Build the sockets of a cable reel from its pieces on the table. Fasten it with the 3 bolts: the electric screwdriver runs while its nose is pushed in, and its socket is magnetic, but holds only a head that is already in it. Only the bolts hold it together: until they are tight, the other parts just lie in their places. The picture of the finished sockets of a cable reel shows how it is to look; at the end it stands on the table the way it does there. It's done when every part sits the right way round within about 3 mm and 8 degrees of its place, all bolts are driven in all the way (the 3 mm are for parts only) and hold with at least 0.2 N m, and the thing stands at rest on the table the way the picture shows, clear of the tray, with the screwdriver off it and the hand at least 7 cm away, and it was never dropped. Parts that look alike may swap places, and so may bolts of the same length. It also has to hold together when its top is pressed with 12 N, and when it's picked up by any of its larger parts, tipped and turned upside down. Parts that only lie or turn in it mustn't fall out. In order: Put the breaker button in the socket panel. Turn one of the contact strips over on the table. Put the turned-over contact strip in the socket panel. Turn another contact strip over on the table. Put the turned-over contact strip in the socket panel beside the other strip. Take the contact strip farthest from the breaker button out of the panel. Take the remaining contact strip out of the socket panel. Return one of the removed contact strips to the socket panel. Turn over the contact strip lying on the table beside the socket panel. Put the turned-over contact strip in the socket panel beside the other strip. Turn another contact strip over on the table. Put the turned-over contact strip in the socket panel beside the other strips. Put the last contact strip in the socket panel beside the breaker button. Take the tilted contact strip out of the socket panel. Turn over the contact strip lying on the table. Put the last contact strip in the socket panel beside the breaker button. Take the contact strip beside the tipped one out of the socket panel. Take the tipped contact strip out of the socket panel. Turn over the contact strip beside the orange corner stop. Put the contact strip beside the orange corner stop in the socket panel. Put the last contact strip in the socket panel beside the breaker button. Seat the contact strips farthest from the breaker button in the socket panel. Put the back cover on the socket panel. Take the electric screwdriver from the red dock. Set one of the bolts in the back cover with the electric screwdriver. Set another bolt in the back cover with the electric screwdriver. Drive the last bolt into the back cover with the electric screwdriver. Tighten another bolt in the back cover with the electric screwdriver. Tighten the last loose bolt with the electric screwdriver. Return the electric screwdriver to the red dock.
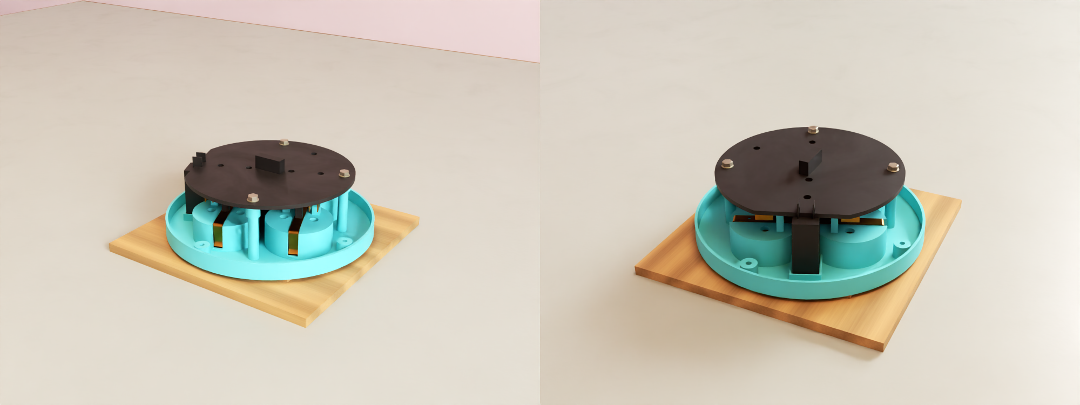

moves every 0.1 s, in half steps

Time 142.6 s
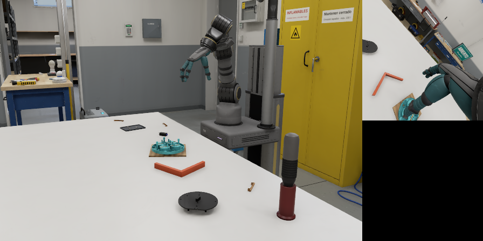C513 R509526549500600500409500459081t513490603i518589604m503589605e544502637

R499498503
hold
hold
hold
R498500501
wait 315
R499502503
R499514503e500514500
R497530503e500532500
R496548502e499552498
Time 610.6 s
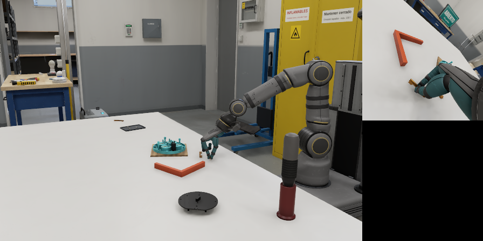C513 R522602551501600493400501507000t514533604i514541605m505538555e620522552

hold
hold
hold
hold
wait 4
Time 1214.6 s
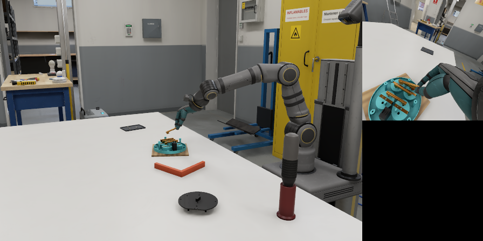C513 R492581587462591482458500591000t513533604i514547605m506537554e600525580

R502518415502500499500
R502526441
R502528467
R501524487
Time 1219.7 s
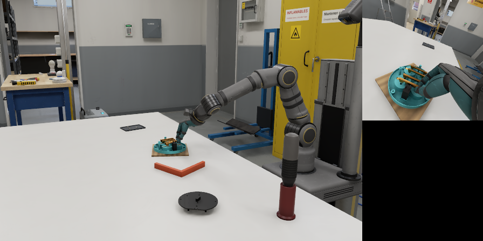C513 R493592577459590486464498593000t514533604i514547605m506537554e596527575

hold
Rt500506498
hold
hold
hold
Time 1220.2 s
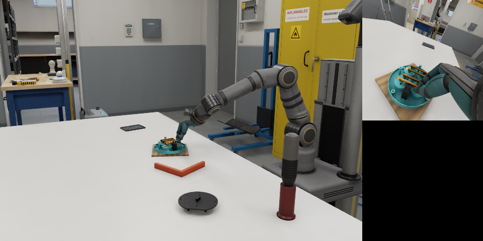C513 R493592577459590486464498593000t513533604i514547605m506537554e596527575

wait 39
Rt500506498
hold
hold
R500498500506492504500
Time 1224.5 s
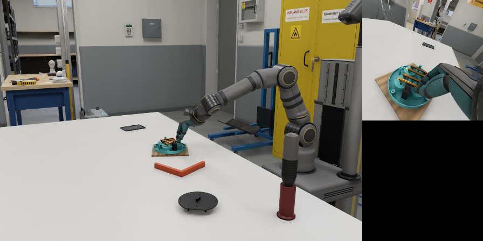C513 R493592577459590486464498593000t513533604i514547605m506537554e596527575

R500498500513482510500
R502498499522478513500
R501500497531478513500
R500500496535482512500
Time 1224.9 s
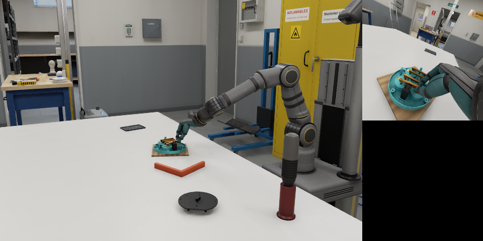C513 R493592577455589492455486588000t513533604i514547605m506537554e599526575

R500502496535488507500
R498502496529492501500
R499502498520496496500
R498500501510502494500
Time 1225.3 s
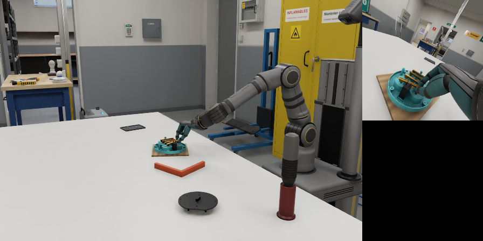C513 R493592577453588504451470582000t513533604i514547605m506537554e598527573

R500500500505506496500
R500500500503510497500
R500500500503514497500
R500502500501516497500
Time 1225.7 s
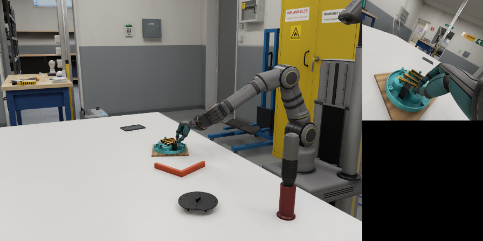C513 R493592577455589509454469583000t513533604i514547605m506537554e597527572

R500502500501516497500
R500502500499514498500
R500502500496512495500
R498502501489512494500
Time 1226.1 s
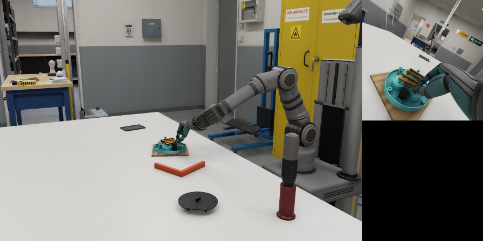C513 R493593577458590512460470587000t513533604i514547605m506537554e594529570

R497500503483510490500
R497498503477510486500
R498498505472508483500
R498500505472508483500t501506498
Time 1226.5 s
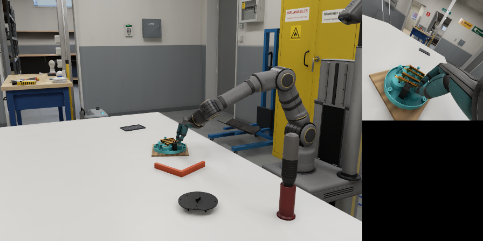C513 R493593577465594504464483592000t513533604i514547605m506537554e593529572

R498500505476508484500
R497500503479508485500
R497498503481508484500
R497498503479506485500
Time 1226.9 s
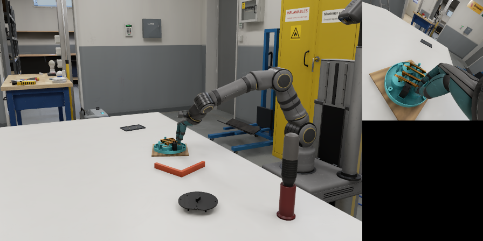C513 R493593578472596494467496594000t513533604i514547605m506537554e590530573

R497498503479504485500
R496498502493496492500
R497498499511486500500
R500498496526480507500
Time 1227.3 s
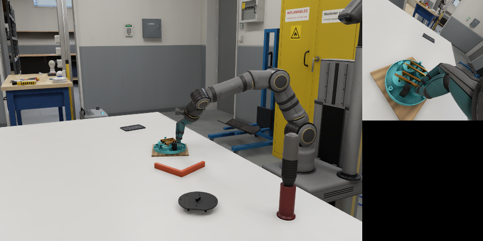C513 R493593578479597487467505594000t513533604i514547605m506537554e589531574

R502500495534480510500
R501500497519490505500
R498500501496502495500
R498500505474510489500
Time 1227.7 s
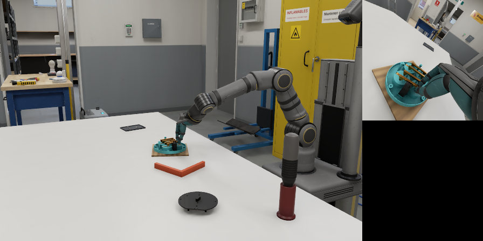C513 R493593577477597497460493591000t513533604i514547605m506537554e590530573

R498500505465514484500
R499500503481506490500
R500500500506496500500
R501498497527488508500
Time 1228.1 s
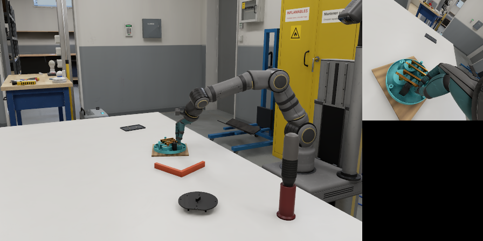C513 R493593578482598487464506593000t513533604i514547605m506537554e589531574

R502498495534484514500
R501498497518492508500
R499500503495502498500t501506498
R496500506474510489500
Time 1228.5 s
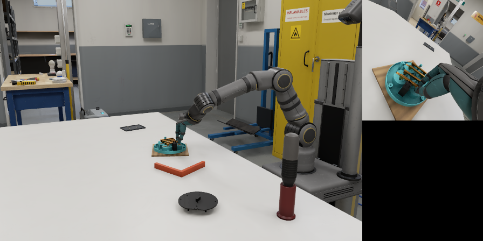C513 R493593577478598497459494591000t513533604i514547605m506537554e590530573

R497502508466512486500e482506525
R497502503481506495500
R500500500502496506500
R501500497513492510500
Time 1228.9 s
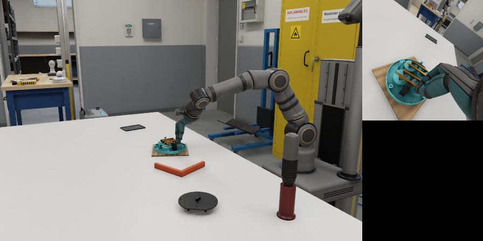C513 R493593578482597486463506593000t513533604i514547605m506537554e589531575

R502500499512494508500
hold
hold
hold
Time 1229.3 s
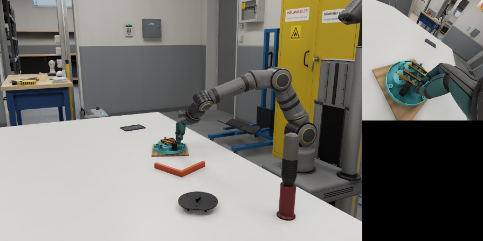C513 R493593578479597491460500592000t513533604i514547605m506537554e590530575

hold
hold
hold
hold
hold
hold
hold
hold
Rt502506498
hold
hold
hold
Rt501506498
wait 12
Ri501495498
R498500501500498500500t500502499i500498499
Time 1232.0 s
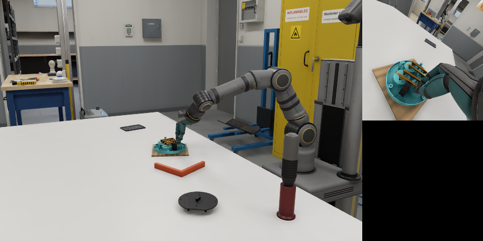C513 R493593578479597491460500592000t513533604i514547605m506537554e590530575

R500500500500496500500t500499500i500501500
R500500500500494500500t500499500i500501500
Rt500499500i500502500
R500500500500496500500
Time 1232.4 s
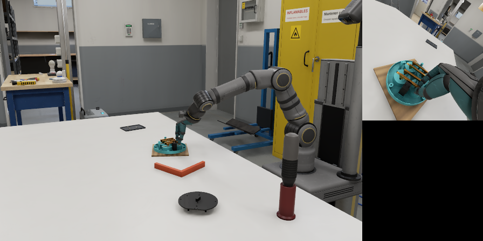C513 R493593578479597490458500591000t513531604i514548605m506537554e591530575

hold
hold
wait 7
R503498503
R509496505i499501501
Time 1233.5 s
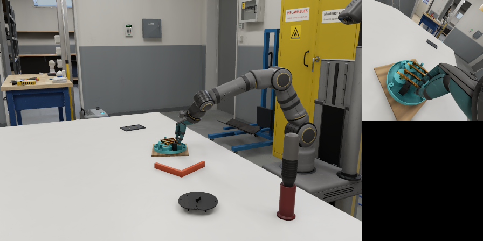C513 R493593578479597490457500590000t513531604i514549605m506537554e591529575

R511492506499500498500
R513488506
R509476505i500499499
R506464504t500498500i500499499m500500502
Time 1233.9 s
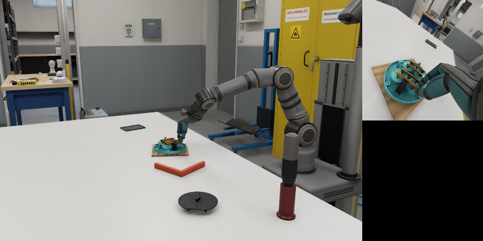C513 R495592579480597490457500590000t513531604i513549605m506537554e593528576

R501462502m500500504
R500468500i500501500
R500480500
Rm499500502
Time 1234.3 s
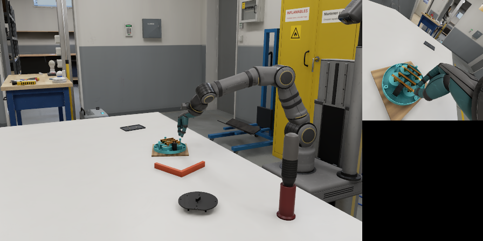C513 R495586579480597490457500590002t513529604i513550605m506537558e594528576

hold
Rm500500502
Rm500500502
Rm500500502
Rm500500502
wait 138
R498498501
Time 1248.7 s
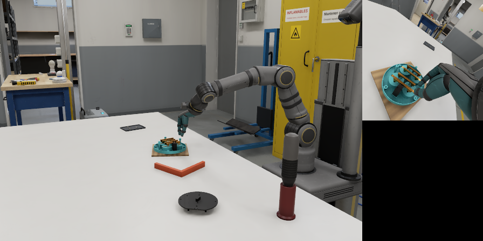C513 R495586579480597490457500590002t513529604i513550605m505537562e594528576

R491492504501500497500
R480488510503500492500
R460490518507500484500
R444498527510500477500
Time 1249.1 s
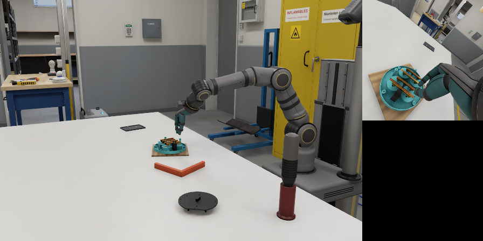C513 R492584581485599492457501590002t513529604i513550605m505537562e591529576

R437504530511500474500
R443506530510500477500
R457504522508500482500
R472502516506500489500
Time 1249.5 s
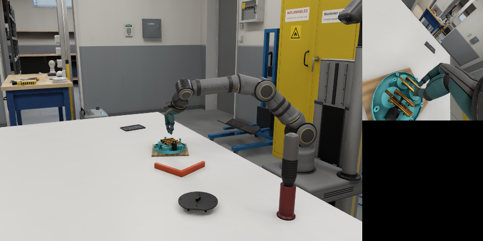C513 R483585585499600498458501591002t513529604i513550605m505537562e576540575

R483502507
hold
hold
hold
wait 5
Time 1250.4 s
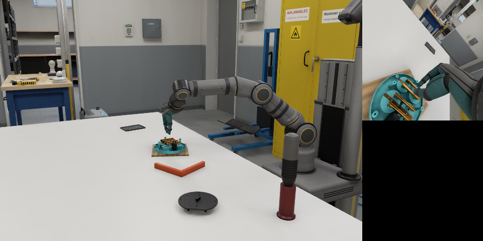C513 R482585586500600499457501590002t513529604i513550605m505537562e573543574

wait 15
R498500501t500502500i500499500
R487504494499500498500t500504500i500497500
R476510488
R465518484t499504500i500497500
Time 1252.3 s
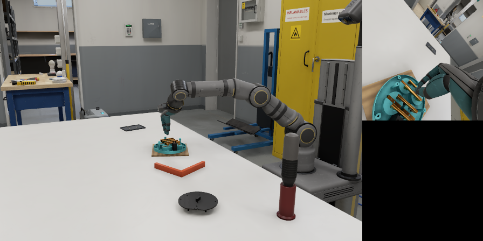C513 R480586585501600499457501590000t513533604i513547605m505537562e571546574

R466522486498500501500t499504500i500497500
R477526490t500504500i501497500
R488526496i500496500
R496522500i500498499
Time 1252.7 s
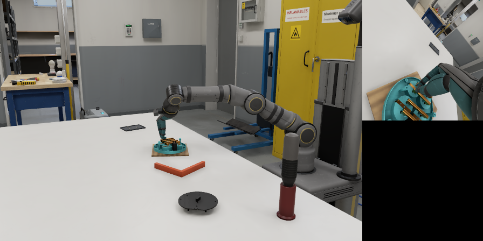C513 R476591583500600498457502590000t512535605i514545606m505537562e566552573

R500516500t501507498i501493498m500500499
R500510500t501508497i501493497m500500497
R502506499
R500506500m500500497
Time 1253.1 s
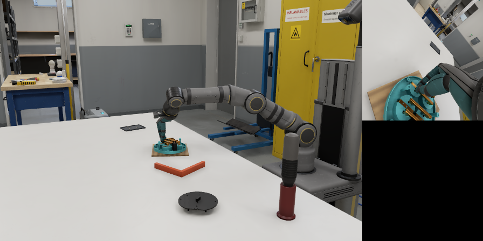C513 R476592583500600498457502590000t513537604i514544605m505537559e567552573

Ri501493498m500500497
hold
Rm500500497
R500500500
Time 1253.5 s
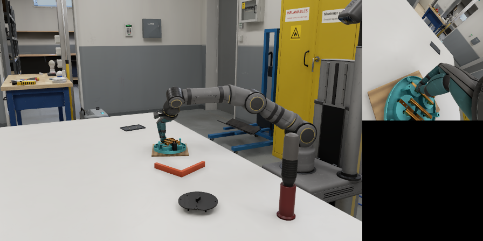C513 R476592583500600498457502590000t513537604i514543605m505537556e567552573

R500494500m500500498
R499484498
R502478499
R510476504t501506498m500501499
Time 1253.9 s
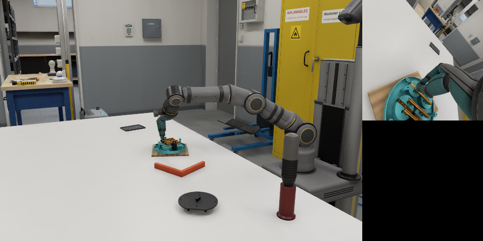C513 R476590582500600498457502590000t512537604i514543605m505537555e566552573

R522482511
R533488517
R540494518
R540500518
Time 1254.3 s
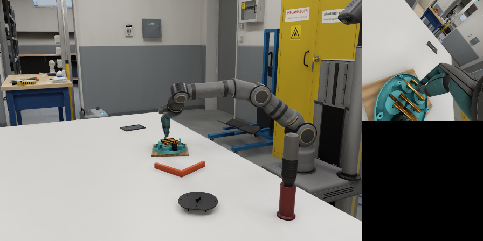C513 R481588585500600498457502590000t512538604i514543605m505538554e572545574

R537504517
R524506512499500498500
R512506508
R503506503
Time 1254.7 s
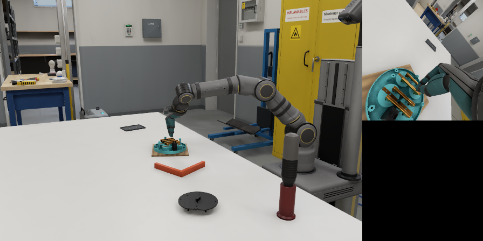C513 R485589587500600498457502590000t512538604i514543605m505538554e576540575

R501506502
R501506502
R500504500
hold
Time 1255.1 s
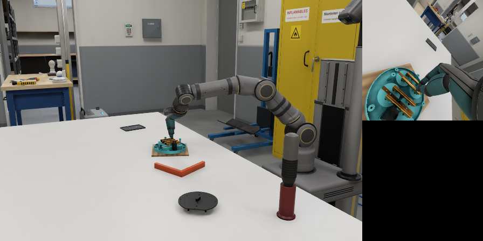C513 R485590587501600498457502590000t512538604i514543605m505538554e576540575

hold
R500494500
R503488501
R511478506
R522474513
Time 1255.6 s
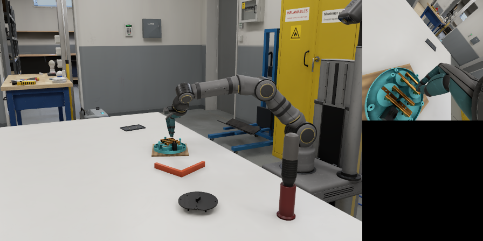C513 R486589587501600498457502590000t512538604i514543605m505538554e577539575

R528476515
R527482513
R519490510
hold
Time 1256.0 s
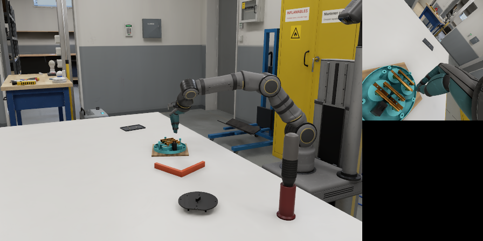C513 R490586589500600498457502590000t512538604i514543605m505538554e581535576

hold
hold
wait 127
R495504498
R490514496
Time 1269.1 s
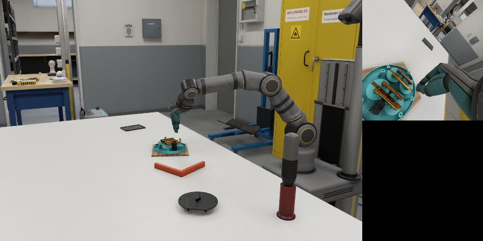C513 R490585590501600498457502590000t512538604i514543605m505538554e582535576

R487524494
R489528494
R492526497
R495520498
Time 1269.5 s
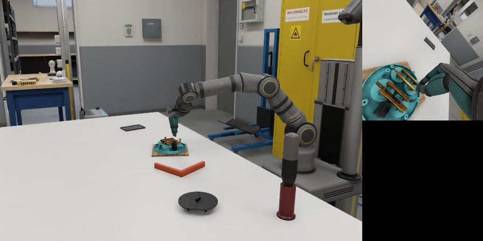C513 R488590589501600498457502590000t512538604i514543605m505538554e580537576

R497512499
R500508500
R500506500
R501506502
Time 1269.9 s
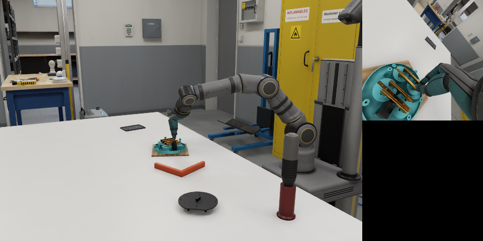C513 R488592589501600498457502590000t512538604i514543605m505538554e579537575

R500506500
hold
hold
hold
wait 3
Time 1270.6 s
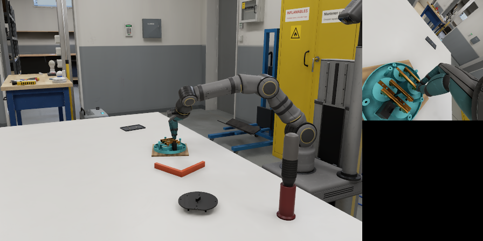C513 R488592588501600498457502590000t512538604i514543605m505538554e579537575

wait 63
R501502502503500501500
hold
R502502499
hold
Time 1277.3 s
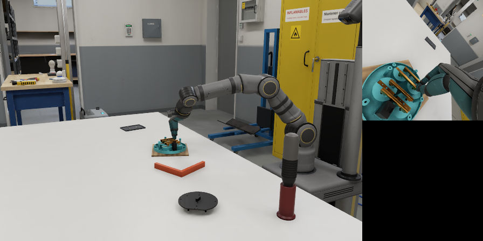C513 R488592589500600499457501590000t512538604i514543605m505538554e580537575

R500502500
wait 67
R500504500
hold
R500506500499500498500
R498506501
hold
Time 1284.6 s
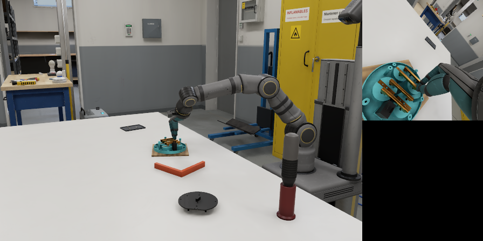C513 R488593588500600499457501590000t512538604i514543605m505538554e579537575

hold
hold
hold
hold
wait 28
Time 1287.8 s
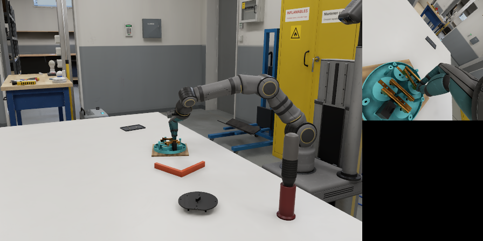C513 R488593589501600499457501590000t512538604i514543605m505538554e579537575

hold
hold
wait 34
R500498500
R500492500
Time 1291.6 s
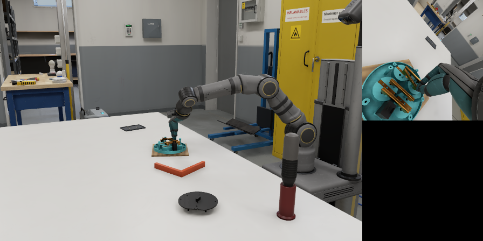C513 R488593589501600499457502590000t512538604i514543605m505538554e579537575

R500486500
R500480500
R498478505
R493480514
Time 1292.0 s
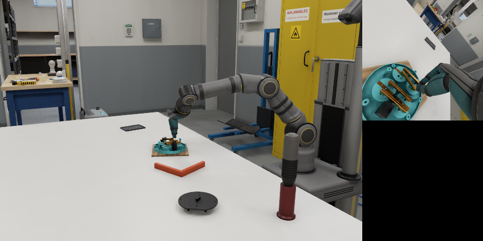C513 R488590589501600499457501590000t512538604i514543605m505538554e579537575

R487488522
R486496525
R489506522
R494512513
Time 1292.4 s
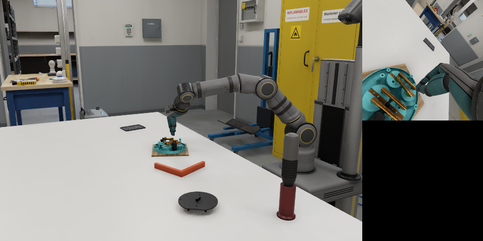C513 R486589592501600499457502590000t512538604i514543605m505538554e578538576

R499514507
R501512502
R500508500
R499506498
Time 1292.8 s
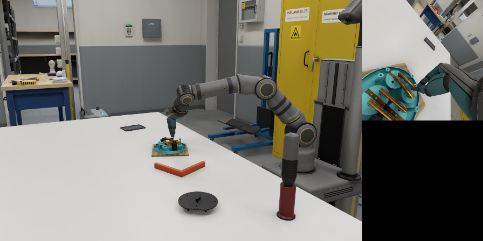C513 R486591593501600499457502590000t512538604i514543605m505538554e578538577

hold
R500506500
R501506502
R501506502
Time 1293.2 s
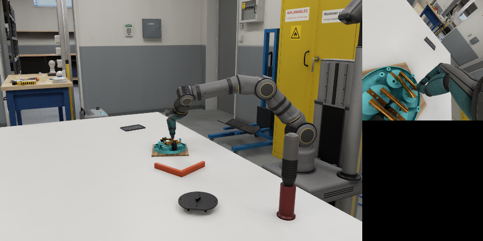C513 R486592593501600499457501590000t512538604i514543605m505538554e578538576

hold
R500506500
R500504500
hold
